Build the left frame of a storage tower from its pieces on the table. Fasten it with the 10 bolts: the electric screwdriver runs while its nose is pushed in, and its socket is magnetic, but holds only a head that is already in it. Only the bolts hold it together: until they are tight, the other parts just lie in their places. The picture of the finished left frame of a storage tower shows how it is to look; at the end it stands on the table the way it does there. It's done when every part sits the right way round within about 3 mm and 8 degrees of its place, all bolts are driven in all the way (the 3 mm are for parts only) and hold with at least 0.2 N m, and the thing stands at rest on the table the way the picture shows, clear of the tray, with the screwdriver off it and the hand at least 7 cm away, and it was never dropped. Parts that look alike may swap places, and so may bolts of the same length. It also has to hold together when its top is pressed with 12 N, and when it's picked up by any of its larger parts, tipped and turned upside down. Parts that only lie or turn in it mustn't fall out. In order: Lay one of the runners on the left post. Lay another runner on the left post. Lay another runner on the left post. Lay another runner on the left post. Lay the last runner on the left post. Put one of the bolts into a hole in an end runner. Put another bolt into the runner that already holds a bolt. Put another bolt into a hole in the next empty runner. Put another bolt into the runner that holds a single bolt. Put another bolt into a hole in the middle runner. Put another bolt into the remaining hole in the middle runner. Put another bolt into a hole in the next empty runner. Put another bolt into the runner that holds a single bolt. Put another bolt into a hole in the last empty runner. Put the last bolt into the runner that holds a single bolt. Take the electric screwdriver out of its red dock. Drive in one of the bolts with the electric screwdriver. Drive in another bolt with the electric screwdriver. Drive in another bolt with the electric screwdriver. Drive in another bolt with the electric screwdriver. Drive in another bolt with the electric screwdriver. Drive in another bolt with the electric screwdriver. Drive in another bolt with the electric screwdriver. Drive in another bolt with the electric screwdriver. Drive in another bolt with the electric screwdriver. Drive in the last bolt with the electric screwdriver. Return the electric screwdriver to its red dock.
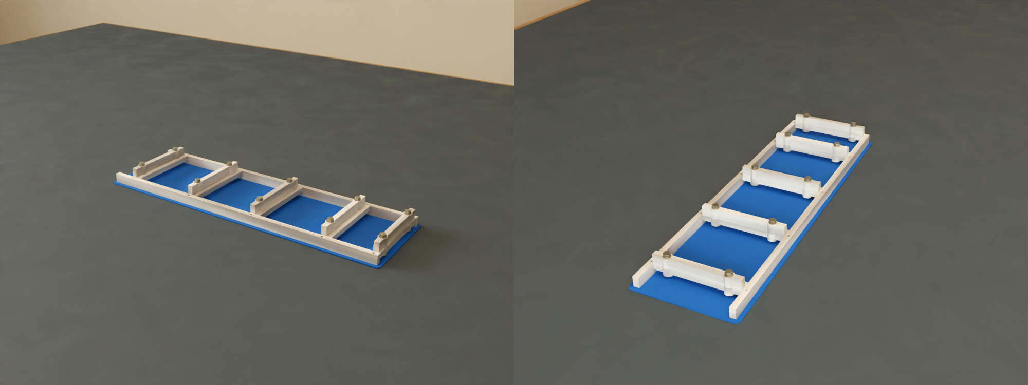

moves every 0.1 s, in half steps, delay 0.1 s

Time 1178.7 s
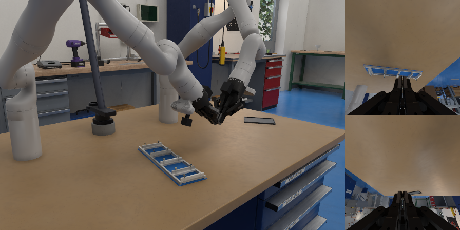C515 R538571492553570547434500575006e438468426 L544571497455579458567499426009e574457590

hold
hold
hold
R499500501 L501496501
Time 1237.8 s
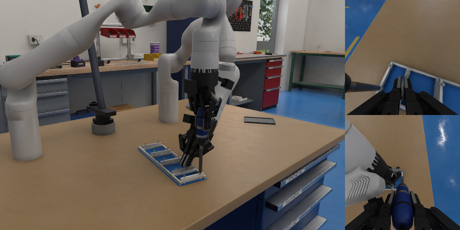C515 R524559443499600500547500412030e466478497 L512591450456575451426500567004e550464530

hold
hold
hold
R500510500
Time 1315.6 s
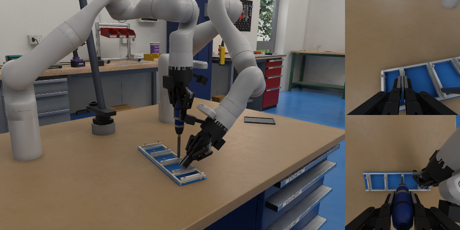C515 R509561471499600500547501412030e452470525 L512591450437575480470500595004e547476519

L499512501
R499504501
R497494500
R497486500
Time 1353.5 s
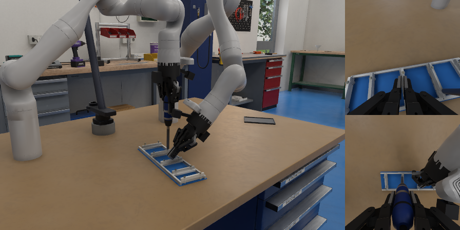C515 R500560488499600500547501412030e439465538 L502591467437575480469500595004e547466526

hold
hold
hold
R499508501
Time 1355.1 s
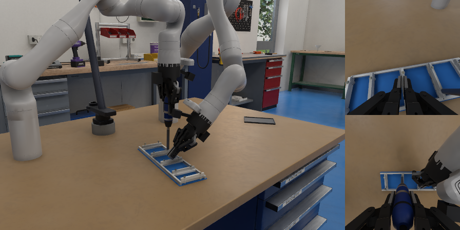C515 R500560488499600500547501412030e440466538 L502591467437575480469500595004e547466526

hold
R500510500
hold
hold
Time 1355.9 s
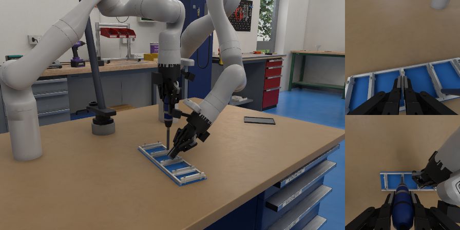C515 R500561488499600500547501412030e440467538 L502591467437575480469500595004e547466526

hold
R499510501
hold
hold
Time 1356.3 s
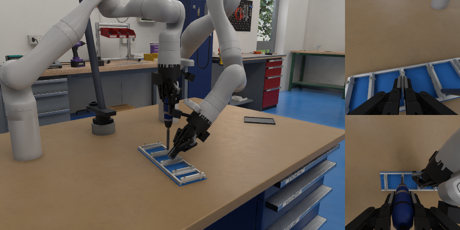C515 R500561488499600500547501412030e440467538 L502591467437575480469500595004e547466526

R500510500
hold
hold
hold
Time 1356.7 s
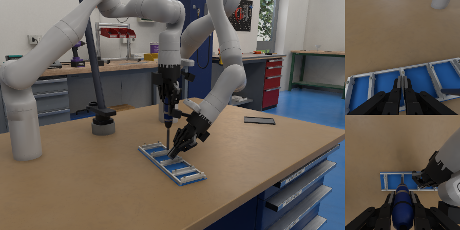C515 R500561488499600500547501412030e441467538 L502591467437575480469500595004e547466526

R500510503
hold
hold
hold
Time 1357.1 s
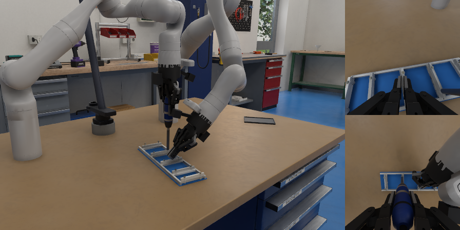C515 R500561488499600500547501412030e440467538 L502591467437575480469500595004e547466526

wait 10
L500502500
L501504501
L501508501
L501510501
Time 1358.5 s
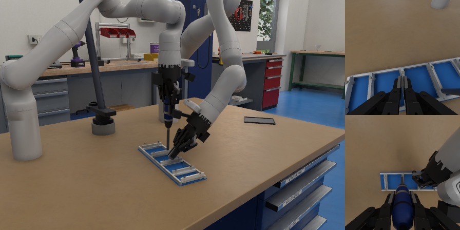C515 R500561488499600500547501412030e440467538 L503592467437575480469500595004e547467526

R499504501 L500508500
R499496501 L500510500
R499488501
R499480501
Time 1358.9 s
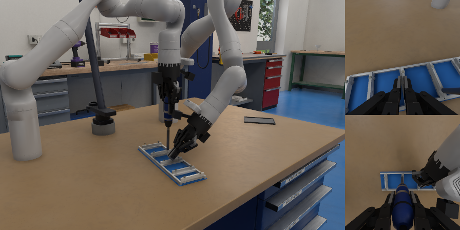C515 R500560488499600500547500412030e440467538 L503592467437575480469500595004e548467526

R497472506 L500506500
R492472514 L499500501
R485484527 L495494506
R480490539 L491488516
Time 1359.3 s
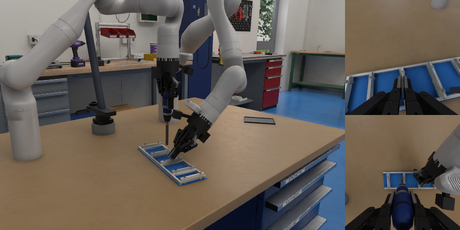C515 R499556491499600500547501412030e438464538 L503592467437575480469500595004e548467526

R477496545 L484486526
R476498546 L480492539
R476498543 L473498546
R479500540e471502528 L473500549
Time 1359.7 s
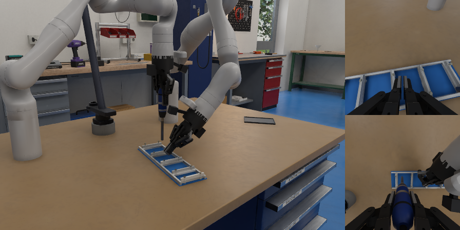C515 R494555500499600500547500412030e430463544 L499590474437575480469500595004e547463529

R484502532 L477500545
R489506517 L479502540
R495506506 L484504529
L492506514
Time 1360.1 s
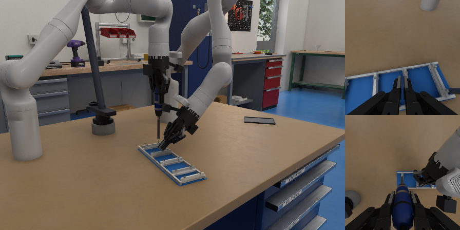C515 R491556505499600500547500412030e425463548 L494590483437575480469500595004e548460533

L497506503
hold
hold
L500500500
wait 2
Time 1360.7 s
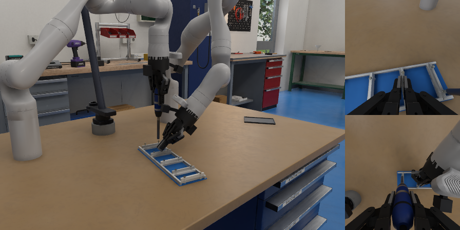C515 R491556505499600500547501412030e425463549 L493591484437575480469500595004e549461533

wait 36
R500500500
R500504500
R500506500
R500506500
R500506500
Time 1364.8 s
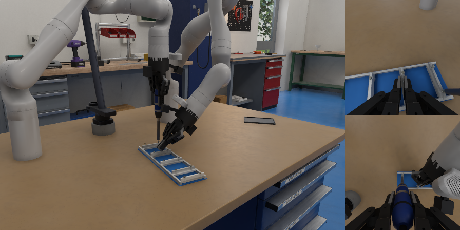C515 R491557505499600500547501412030e426463549 L493591484437575480469500595004e549461533

R499506499
R499506499
R499508501
R499510501
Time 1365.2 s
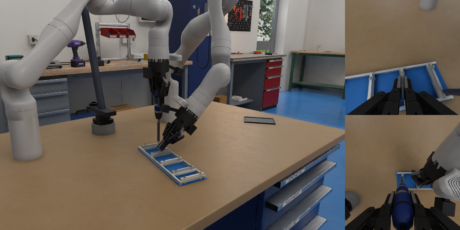C515 R491558505499600500547500412030e426464549 L493591484437575480469500595004e549461533

R499514501
R499514501
R499512499
hold
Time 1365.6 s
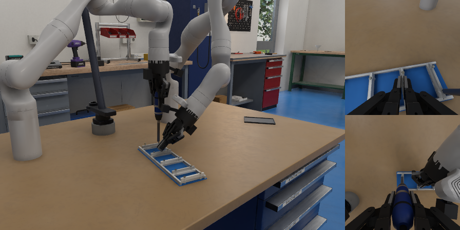C515 R491559505499600500547501412030e426464549 L493591484437575480469500595004e549461533

R499508501
hold
hold
R499510501
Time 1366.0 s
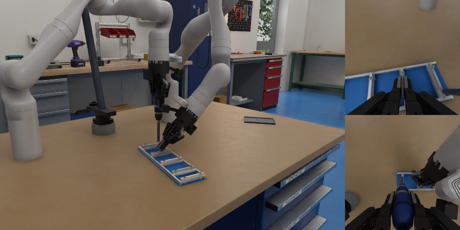C515 R491559505499600500547501412030e426464549 L493591484437575480469500595004e549461533

hold
hold
hold
hold
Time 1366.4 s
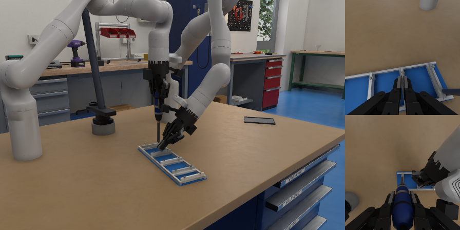C515 R491560505499600500547501412030e426464549 L493591484437575480469500595004e549461533

hold
hold
hold
hold
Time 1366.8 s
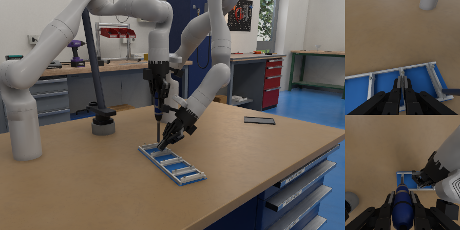C515 R491560505499600500547501412030e426464549 L493591484437575480469500595004e549461533

hold
hold
hold
hold
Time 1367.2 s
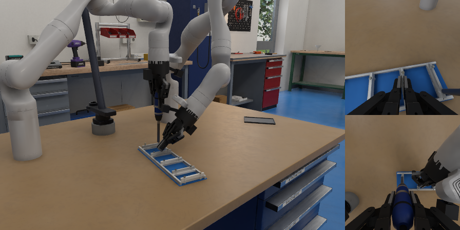C515 R491560505499600500547501412030e426464549 L493591484437575480469500595004e549461533

R499508501
hold
R500510500
hold
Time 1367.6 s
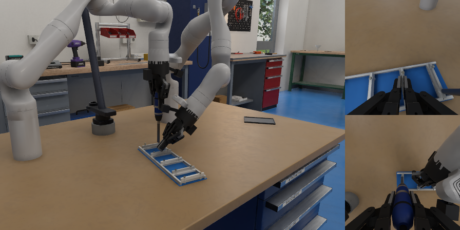C515 R491560505499600500547501412030e426464549 L493591484437575480469500595004e549461533

hold
R499508501
hold
R499510501
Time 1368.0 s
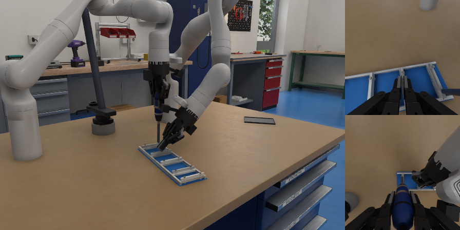C515 R491560505499600500547501412030e427465549 L493591484437575480469500595004e549461533

hold
hold
hold
R500510500
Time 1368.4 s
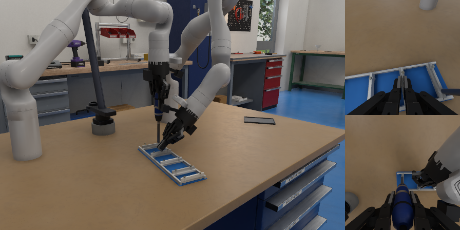C515 R491560505499600500547501412030e427465549 L493591484437575480469500595004e549461533

hold
hold
hold
hold
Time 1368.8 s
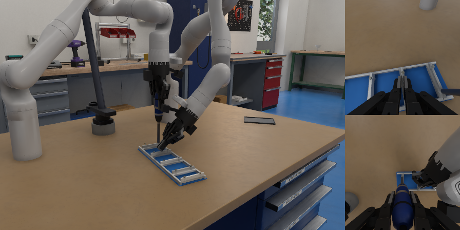C515 R491561505499600500547501412030e427465549 L493591484437575480469500595004e549461533

hold
hold
R500510500
hold
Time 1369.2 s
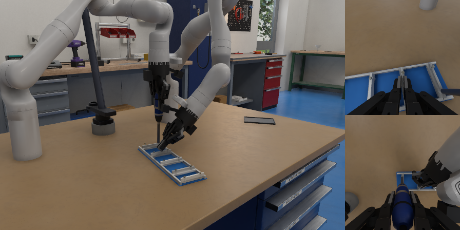C515 R491561505499600500547501412030e427465549 L493591484437575480469500595004e549461533

hold
hold
R500510500
hold
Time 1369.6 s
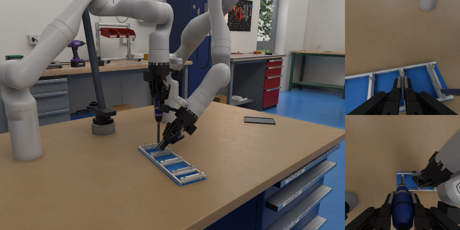C515 R491561505499600500548501412030e427465549 L493591484437575480469500595004e549461533

R499510501
R499510501
hold
R500510500
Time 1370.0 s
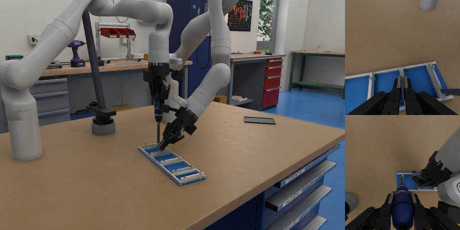C515 R491561505499600500547501412030e427465549 L493591484437575480469500595004e549461533

hold
hold
hold
hold
hold
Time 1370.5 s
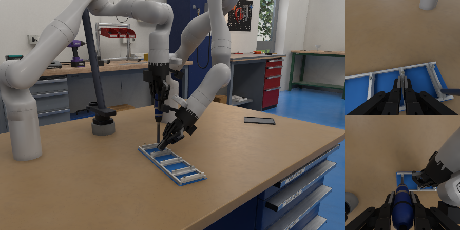C515 R491561505499600500547501412030e427465549 L493591484437575480469500595004e549461533

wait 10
L501502501
L501506501
L501510501
R499506499 L500510500
R499500499
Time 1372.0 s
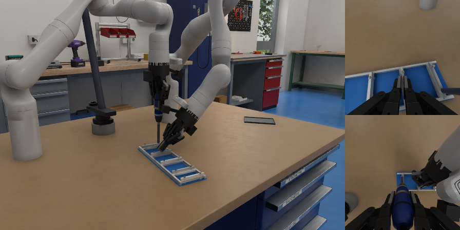C515 R491561505499600500547501412030e427465549 L493592484437575480469500595004e549461533

R499492499 L500510500
R500484500
R497476500
R489470495 L500506500
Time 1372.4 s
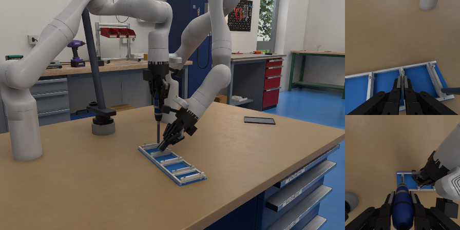C515 R491560505499600500547501412030e426464549 L493592484437575480469500595004e549462533

R478478488 L500502500
R468490481 L499498499
R461494477e482486499 L500494500
R457500479 L500494500
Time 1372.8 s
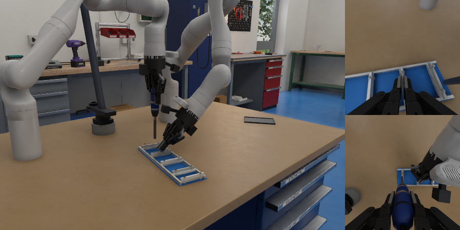C515 R487555503499600500547501412030e423460547 L493592484437575480469500595004e549461533

R464502483
R478506488
R490506496
hold
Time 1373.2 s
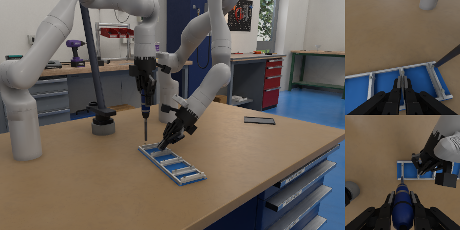C515 R479556499499600500547501412030e419458547 L493591484437575480469500595004e549461533

R499500499
hold
hold
hold
hold
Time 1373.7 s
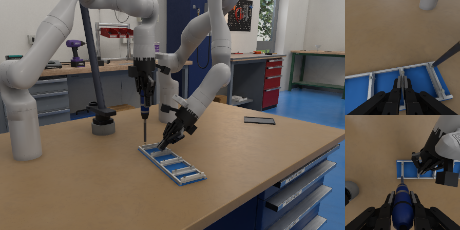C515 R479556499499600500547501412030e419458547 L493591484437575480469500595004e549461533

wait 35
R500500500
R500504500
R499506499
R499506499
R500506500
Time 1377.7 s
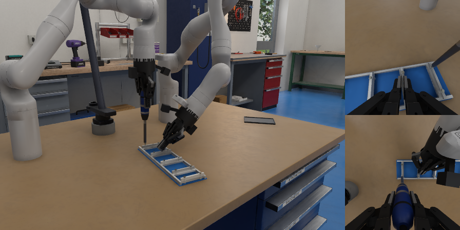C515 R479557499499600500547501412030e419458548 L493591484437575480469500595004e549461533

R500508503
R499510501
R499514501
R499514501
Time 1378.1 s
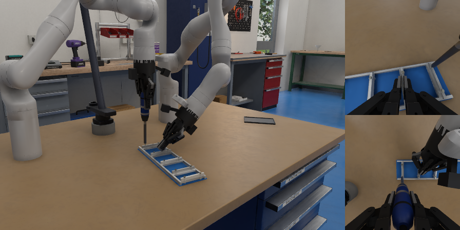C515 R479559499499600500547501412030e420459548 L493591484437575480469500595004e549461533

hold
R499510501
hold
R500510500
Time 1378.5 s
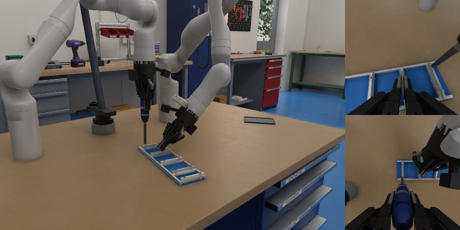C515 R479559499498600500547501412030e420459548 L493591484437575480469500595004e549461533

hold
hold
hold
R499508501
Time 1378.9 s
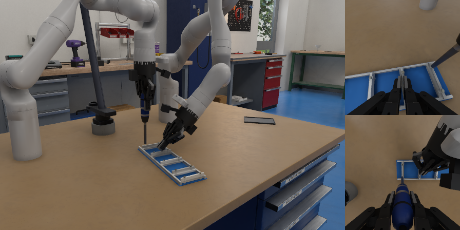C515 R479560499498600500547501412030e421459548 L493591484437575480469500595004e549461533

hold
hold
hold
hold
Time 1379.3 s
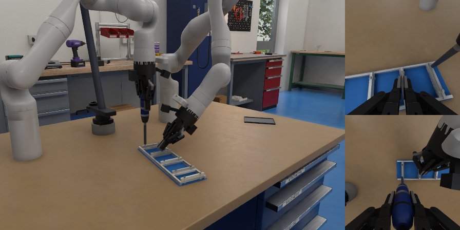C515 R479560499499600500547501412030e420459548 L493591484437575480469500595004e549461533

hold
hold
hold
hold
